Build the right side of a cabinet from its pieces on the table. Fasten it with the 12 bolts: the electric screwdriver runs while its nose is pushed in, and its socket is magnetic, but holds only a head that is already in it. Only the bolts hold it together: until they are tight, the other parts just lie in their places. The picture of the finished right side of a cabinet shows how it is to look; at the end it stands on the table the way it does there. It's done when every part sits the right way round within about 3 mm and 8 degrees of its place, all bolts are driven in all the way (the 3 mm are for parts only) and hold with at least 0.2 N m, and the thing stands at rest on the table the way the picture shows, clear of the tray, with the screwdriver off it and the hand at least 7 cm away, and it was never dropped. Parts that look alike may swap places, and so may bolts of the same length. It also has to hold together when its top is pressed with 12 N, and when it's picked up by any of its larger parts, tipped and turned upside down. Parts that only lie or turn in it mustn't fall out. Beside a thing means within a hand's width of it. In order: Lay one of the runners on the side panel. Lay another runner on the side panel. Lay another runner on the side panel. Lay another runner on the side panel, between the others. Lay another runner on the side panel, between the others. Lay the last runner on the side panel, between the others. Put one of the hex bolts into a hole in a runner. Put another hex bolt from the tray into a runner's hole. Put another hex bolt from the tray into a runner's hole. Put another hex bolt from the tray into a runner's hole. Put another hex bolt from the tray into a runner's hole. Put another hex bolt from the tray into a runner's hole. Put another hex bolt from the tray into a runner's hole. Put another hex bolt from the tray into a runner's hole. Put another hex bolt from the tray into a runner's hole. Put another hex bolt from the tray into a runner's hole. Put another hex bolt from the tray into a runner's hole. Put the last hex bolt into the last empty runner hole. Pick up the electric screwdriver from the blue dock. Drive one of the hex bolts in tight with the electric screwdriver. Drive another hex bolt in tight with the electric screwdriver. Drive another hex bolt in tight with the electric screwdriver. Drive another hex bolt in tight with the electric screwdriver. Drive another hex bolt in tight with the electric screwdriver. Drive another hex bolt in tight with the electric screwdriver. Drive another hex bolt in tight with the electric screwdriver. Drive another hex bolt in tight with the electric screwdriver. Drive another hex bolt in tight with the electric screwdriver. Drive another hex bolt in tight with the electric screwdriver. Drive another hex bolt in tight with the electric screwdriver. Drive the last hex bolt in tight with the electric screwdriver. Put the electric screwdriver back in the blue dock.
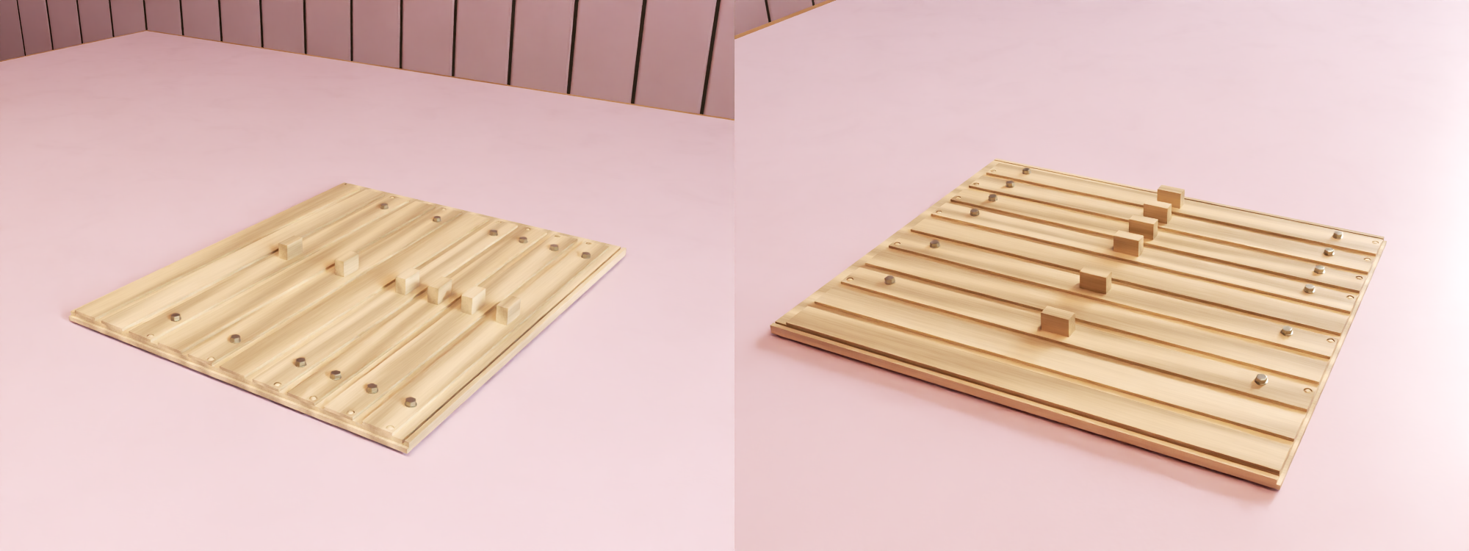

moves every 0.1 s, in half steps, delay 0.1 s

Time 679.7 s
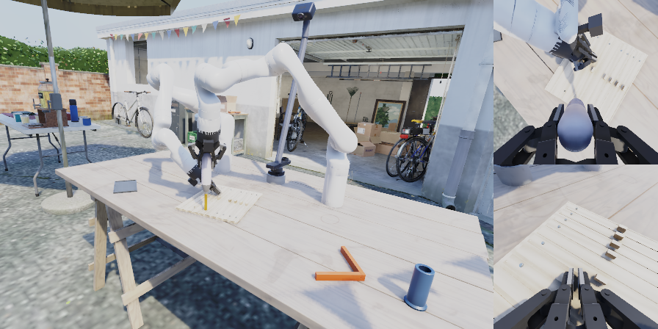C516 R477609514572570507517492402006e404492556 L468568476492594534598502518036e529472501

L500512500
hold
hold
L500512500
hold
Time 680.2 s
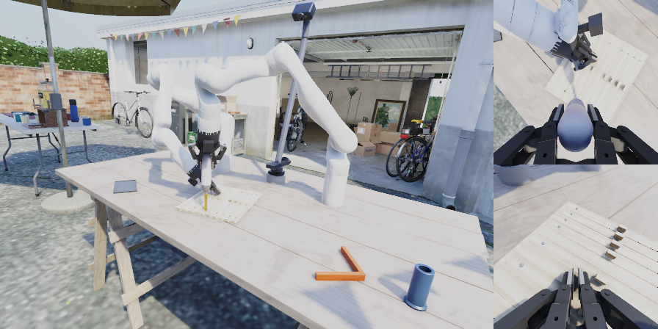C516 R477609514572570507517492402007e404492556 L468568476492594534598502518036e529472501

hold
L500512500
hold
hold
L500512500
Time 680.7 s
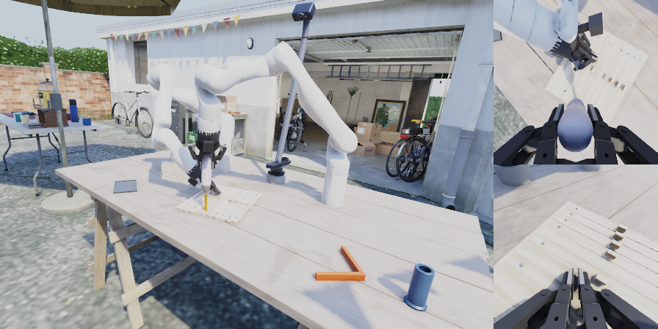C516 R477609514572570507517492402006e404492556 L468568476492594534598502518036e529472501

hold
L500512500
L500514500
hold
hold
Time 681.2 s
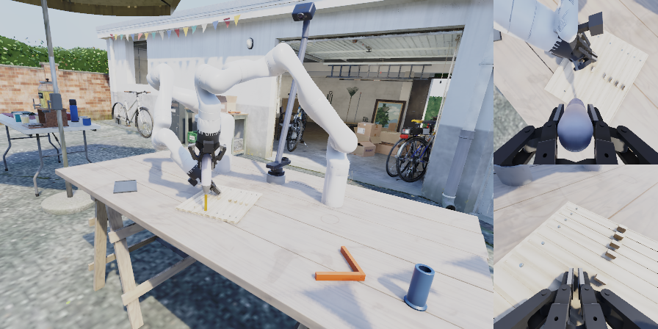C516 R477609514572570507517492402007e404492556 L468568476492594534598502518036e529472501

hold
hold
hold
hold
hold
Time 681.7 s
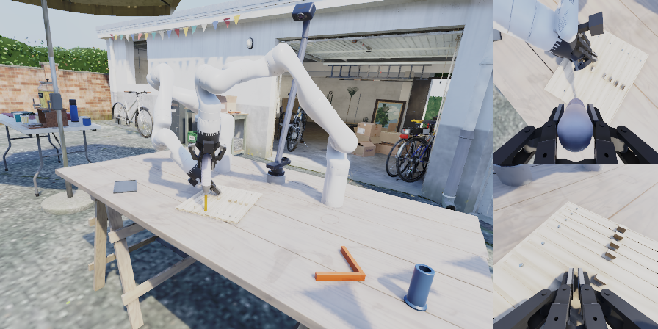C516 R477609514572570507517492402007e404492556 L468568476492594534598502518036e529472501

hold
hold
hold
hold
hold
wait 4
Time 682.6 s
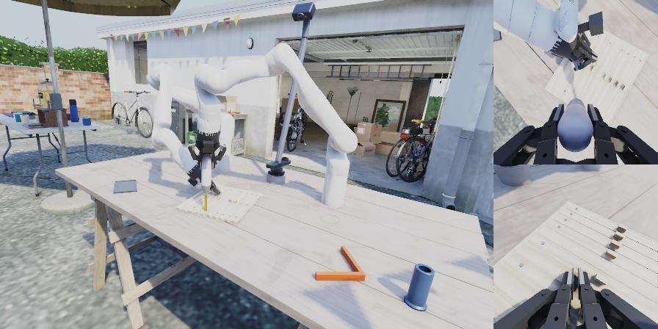C516 R477609514572570507517492402007e404492556 L468568476492594534598502518036e529472501

hold
hold
hold
hold
hold
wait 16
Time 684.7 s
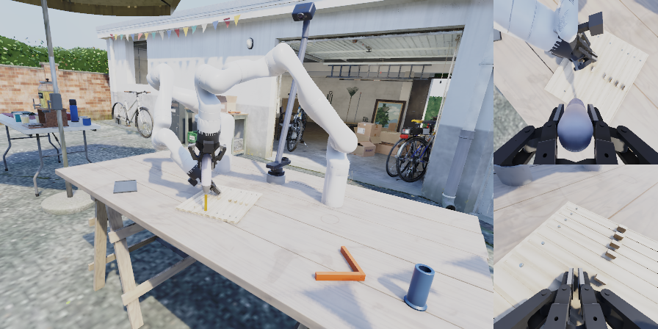C516 R477609514572570507517492402007e404492556 L468568476492594534598502518036e529472501

hold
hold
hold
hold
L500508500
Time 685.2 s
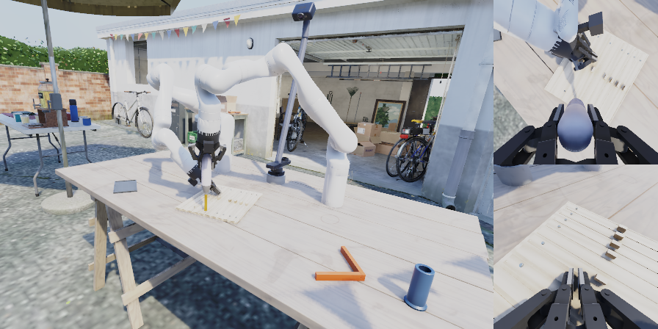C516 R477609514572570507517492402007e404492556 L468568476492594534598502518036e529472501

L500500500
L500488500
L498480500e501498506
L485476505
L469476514
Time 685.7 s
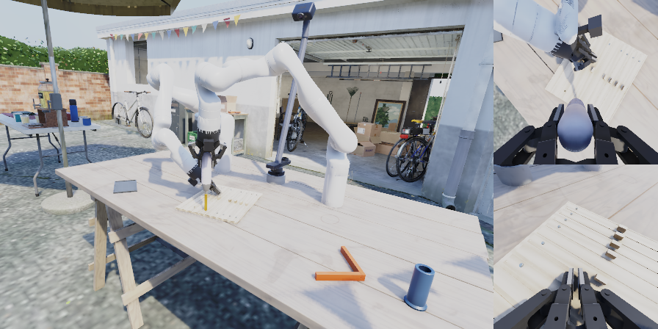C516 R477609514572569507517492402006e404492556 L468566476492594534598502518036e529472501

L457490524
L452500526
L460502517
L478504510
L491508502
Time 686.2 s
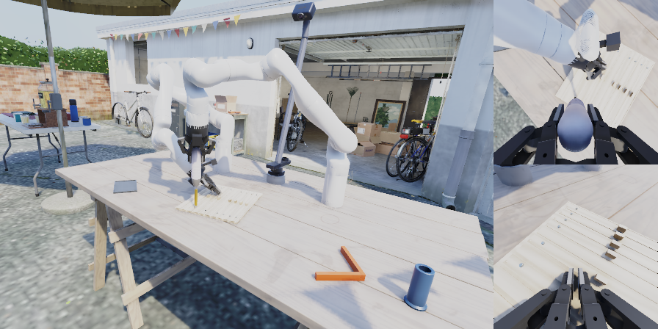C516 R477609514572570507517492402007e404492556 L457565481492594534598501518036e525476502

L496504499
hold
L498500498
hold
L498498498
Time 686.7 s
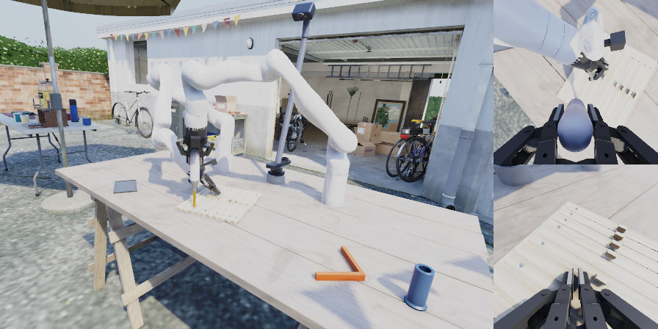C516 R477609514572570507517492402006e404492556 L456566481492594534598502518036e524477502

L498498498
L496498497
L497498495
hold
L498500498
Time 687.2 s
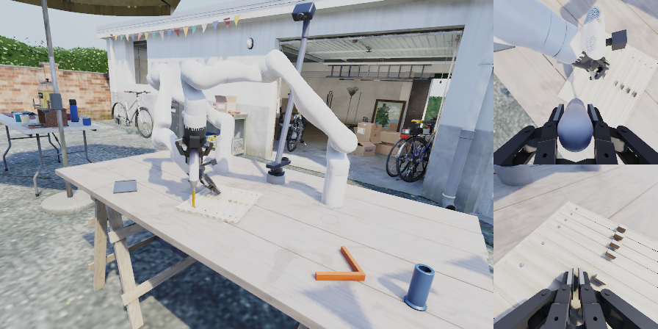C516 R477609514572570507517492402006e404492556 L456566481492594534598502518036e523478501

hold
hold
L502500500
L504500503
hold
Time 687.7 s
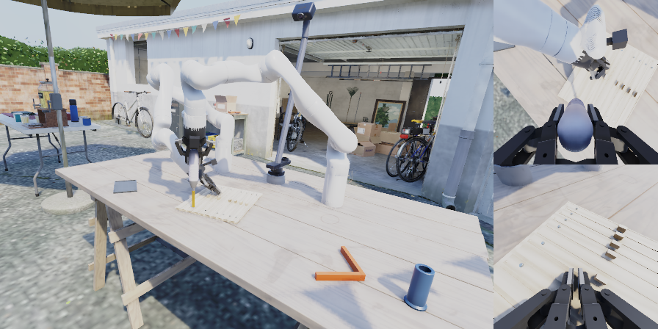C516 R477609514572570507517492402006e404492556 L456566480492594534598502518036e523478501

L501502504
hold
L502504500
hold
L502506500
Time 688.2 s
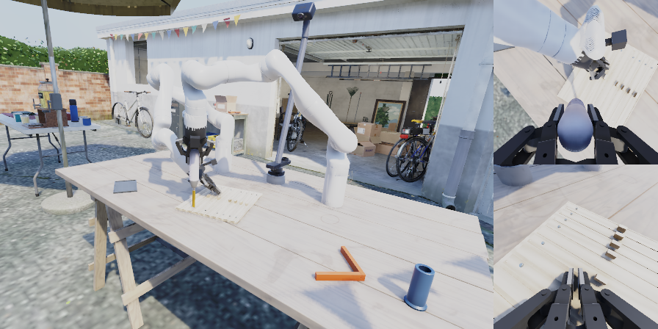C516 R477609514572570507517492402006e404492556 L456566481491594534598503518036e524478501

hold
hold
hold
L500504500
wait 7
L500502500
L498500498
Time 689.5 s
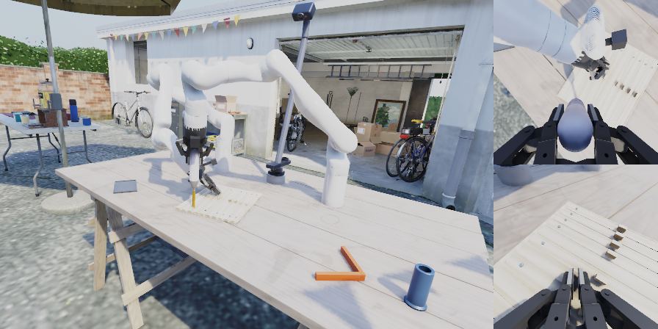C516 R477609514572570507517492402007e404492556 L456566481491594534598503518036e524478501

L498500498
L498500498
hold
L500498500
L502498502
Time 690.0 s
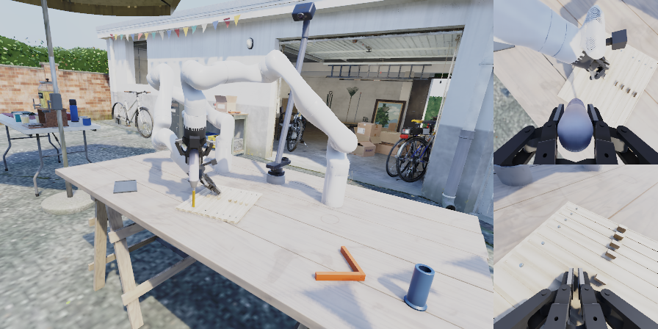C516 R477609514572570507517492402007e404492556 L456566480492594534598502518036e523478500

L504500503
hold
L502500502
L502500502
L501500504
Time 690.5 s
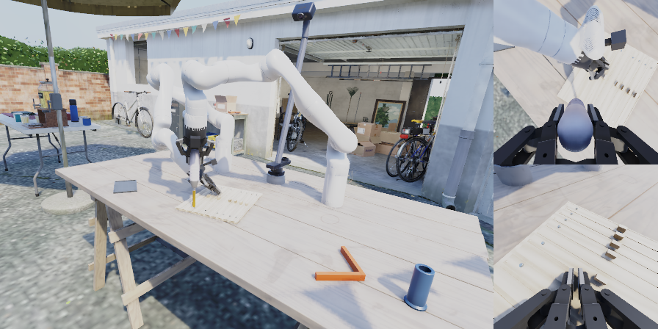C516 R477609514572569507517492402006e404492556 L456566481492594534598502518036e524477501

L501500504
L502498502
hold
L500498498
L498498498
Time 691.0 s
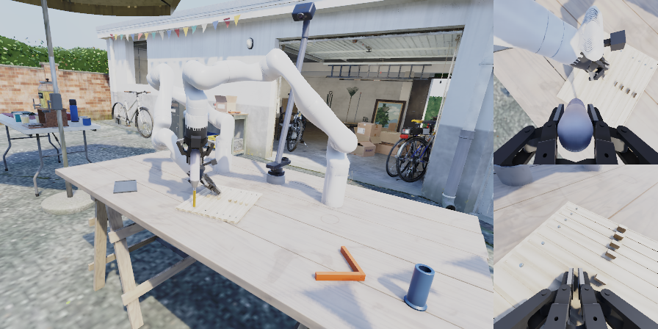C516 R477609514572569507517492402007e404492556 L457566481491594533598503518036e524477502

L496500497
L498500498
L498500498
L500502498
hold
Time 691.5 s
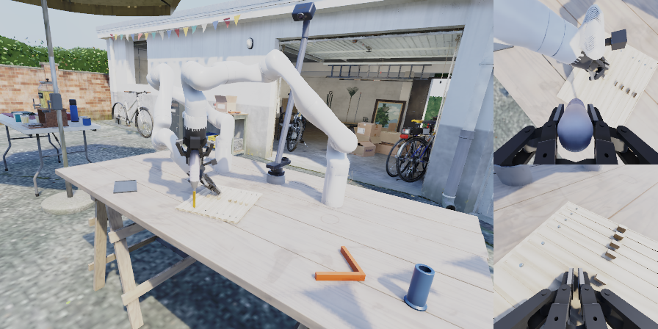C516 R477609514572570507517492402007e404492556 L456566481492594534598502518036e523478501

hold
hold
hold
hold
hold
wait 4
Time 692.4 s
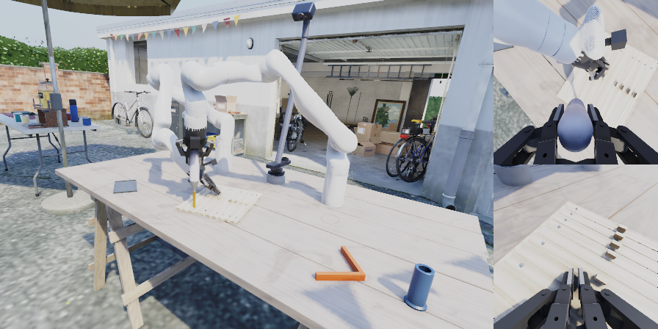C516 R477609514572569507517492402006e404492556 L456566481492594534598502518036e523478501

hold
L500500500
L500502500
L500506500
L500508500
L500512500
hold
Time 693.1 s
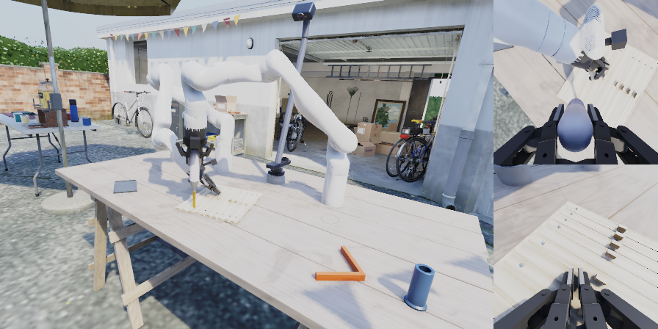C516 R477609514572570507517492402006e404492556 L456567481492594534598502518036e523478501

hold
hold
hold
hold
hold
